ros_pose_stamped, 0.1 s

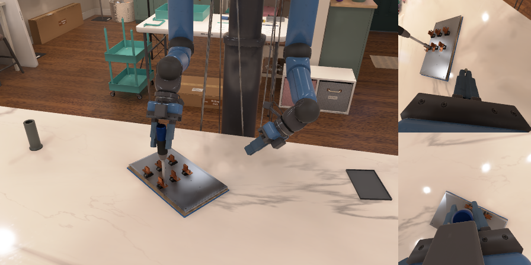R 544 -150 175, 52 1 -85, 0 -100 -2, 35. L 388 99 93, 6 -70 -71, -72 46 -52, 3. Camera 1369 166 747, -83 -20 -52, -24 97 0
right_pose: {position: {x: 0.5439, y: -0.1505, z: 0.1754}, orientation: {x: -0.962, y: 0.004, z: -0.272, w: 0.007}}
right_gripper: {position: 0.0350}
left_pose: {position: {x: 0.3883, y: 0.0993, z: 0.0928}, orientation: {x: 0.372, y: -0.847, z: 0.360, w: 0.124}}
left_gripper: {position: 0.0026}

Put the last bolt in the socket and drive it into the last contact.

right_pose: {position: {x: 0.5441, y: -0.1504, z: 0.1751}, orientation: {x: -0.963, y: 0.004, z: -0.269, w: 0.007}}
right_gripper: {position: 0.0004}
left_pose: {position: {x: 0.3850, y: 0.0600, z: 0.0959}, orientation: {x: 0.484, y: -0.774, z: 0.357, w: 0.196}}
left_gripper: {position: 0.0058}
